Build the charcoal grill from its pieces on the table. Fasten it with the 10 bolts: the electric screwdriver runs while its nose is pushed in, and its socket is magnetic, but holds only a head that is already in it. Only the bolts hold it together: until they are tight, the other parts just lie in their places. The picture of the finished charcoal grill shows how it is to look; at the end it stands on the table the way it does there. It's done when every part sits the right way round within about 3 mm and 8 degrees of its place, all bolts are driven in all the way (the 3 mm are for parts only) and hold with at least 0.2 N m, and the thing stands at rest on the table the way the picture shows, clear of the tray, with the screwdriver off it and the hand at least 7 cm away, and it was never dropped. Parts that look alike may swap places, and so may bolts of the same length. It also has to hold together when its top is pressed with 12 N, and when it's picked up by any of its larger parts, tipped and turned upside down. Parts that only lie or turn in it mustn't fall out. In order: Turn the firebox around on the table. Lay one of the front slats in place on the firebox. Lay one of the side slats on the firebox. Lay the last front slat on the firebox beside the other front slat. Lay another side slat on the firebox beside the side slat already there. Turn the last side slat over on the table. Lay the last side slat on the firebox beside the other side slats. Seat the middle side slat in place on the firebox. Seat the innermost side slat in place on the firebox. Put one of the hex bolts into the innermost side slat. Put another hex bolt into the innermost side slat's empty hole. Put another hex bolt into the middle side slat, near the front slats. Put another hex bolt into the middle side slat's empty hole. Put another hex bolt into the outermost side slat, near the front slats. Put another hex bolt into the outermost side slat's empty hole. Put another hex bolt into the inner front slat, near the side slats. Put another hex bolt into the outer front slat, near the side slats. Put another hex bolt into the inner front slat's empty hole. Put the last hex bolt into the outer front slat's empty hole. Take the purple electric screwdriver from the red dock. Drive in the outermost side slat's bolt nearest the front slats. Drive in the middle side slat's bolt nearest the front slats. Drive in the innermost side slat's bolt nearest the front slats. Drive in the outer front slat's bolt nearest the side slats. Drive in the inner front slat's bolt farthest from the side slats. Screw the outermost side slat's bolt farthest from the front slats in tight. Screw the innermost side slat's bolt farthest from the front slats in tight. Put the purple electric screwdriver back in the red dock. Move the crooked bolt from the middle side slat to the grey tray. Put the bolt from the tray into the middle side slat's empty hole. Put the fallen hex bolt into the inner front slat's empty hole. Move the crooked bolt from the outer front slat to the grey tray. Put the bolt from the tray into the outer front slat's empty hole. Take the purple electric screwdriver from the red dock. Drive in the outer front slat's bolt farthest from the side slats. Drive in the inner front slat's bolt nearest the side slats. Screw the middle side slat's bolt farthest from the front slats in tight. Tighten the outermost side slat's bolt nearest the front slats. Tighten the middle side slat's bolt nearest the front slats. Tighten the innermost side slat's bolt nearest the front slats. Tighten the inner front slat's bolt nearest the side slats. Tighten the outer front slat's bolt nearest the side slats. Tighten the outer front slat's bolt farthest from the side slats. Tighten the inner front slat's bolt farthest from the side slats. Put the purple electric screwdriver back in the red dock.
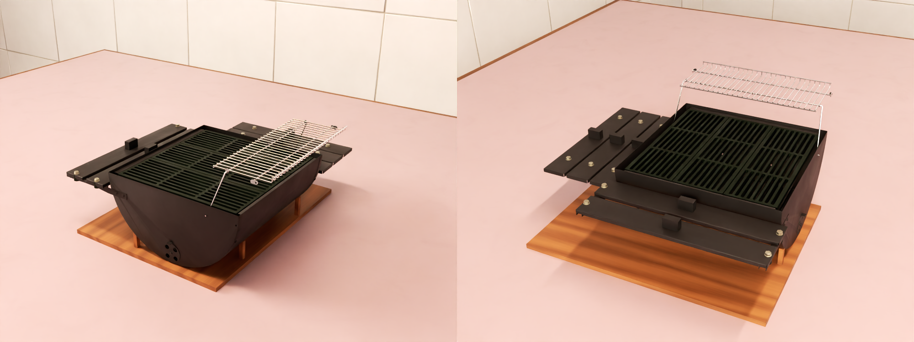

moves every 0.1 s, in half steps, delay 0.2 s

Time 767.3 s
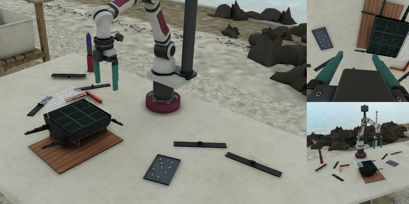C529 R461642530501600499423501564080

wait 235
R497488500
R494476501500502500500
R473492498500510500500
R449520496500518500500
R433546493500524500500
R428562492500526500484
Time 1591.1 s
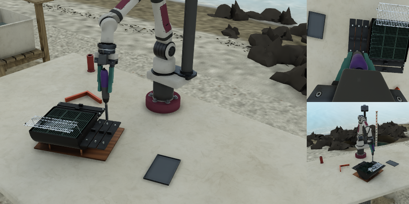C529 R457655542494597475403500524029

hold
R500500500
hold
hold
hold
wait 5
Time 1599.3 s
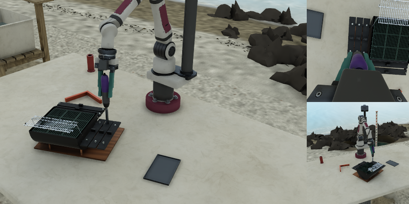C529 R457659542494597475403500524029

hold
hold
hold
hold
hold
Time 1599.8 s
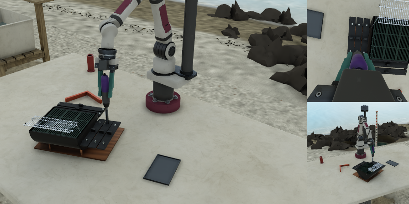C529 R457659542494597475403500524029

hold
hold
hold
hold
hold
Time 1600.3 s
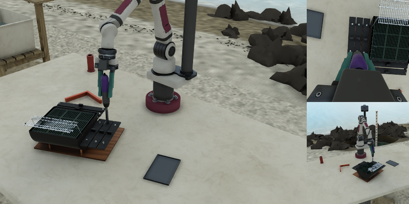C529 R457659542494597475403500524029

hold
hold
hold
hold
hold
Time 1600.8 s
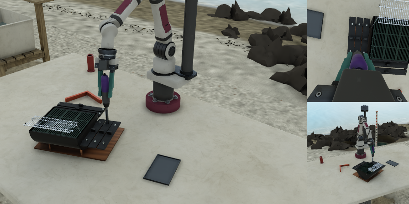C529 R457659542494597475403500524029

hold
hold
hold
hold
hold
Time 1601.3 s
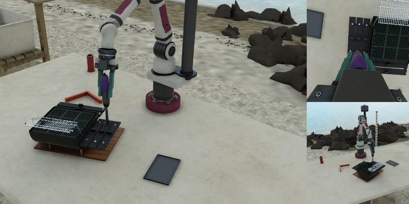C529 R457659542494597475403500524029

hold
hold
hold
hold
hold
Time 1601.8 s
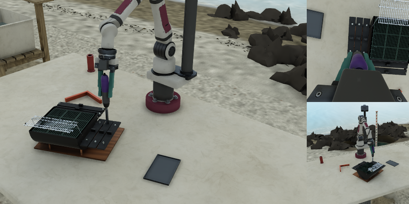C529 R457659542494597475403500524029

hold
hold
hold
hold
hold
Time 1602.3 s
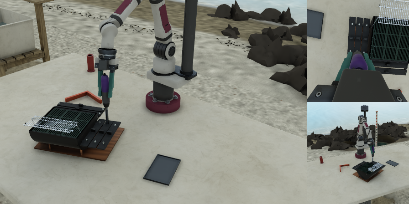C529 R457659542494597475403500524029

hold
hold
hold
hold
hold
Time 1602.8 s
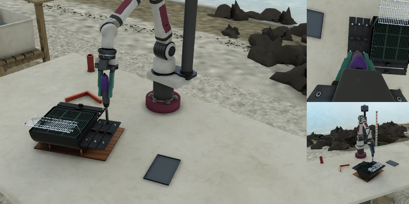C529 R457659542494597475403500524029

hold
hold
hold
hold
hold
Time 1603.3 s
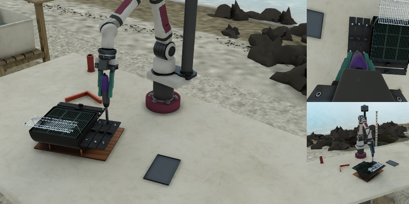C529 R457659542494597475403500524029

hold
hold
R500500500
R500490500
R500476500
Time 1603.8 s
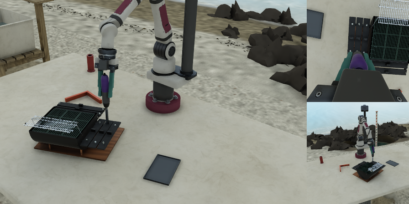C529 R457659542494597475403500524029

R499458502
R494446501
R479448506
R463460511
R461480512
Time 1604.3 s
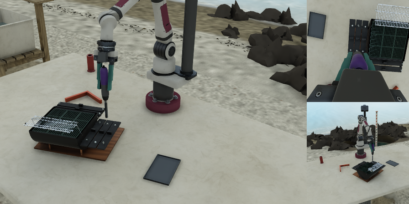C529 R455649542494597475403501524029

R470494508
R483500504499500502500
hold
hold
hold
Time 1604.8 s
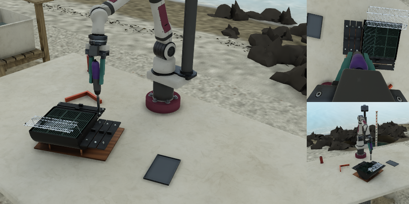C529 R449646544494597475403501524029

hold
hold
hold
hold
hold
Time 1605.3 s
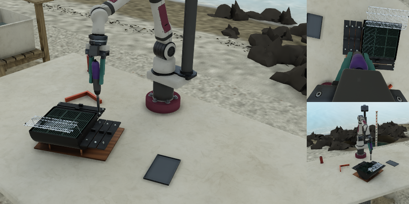C529 R449646544494597475403501524029

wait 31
R500500500
R500506500
R500514500500500497500
R499522502
R497528500
R499530502
R500528500
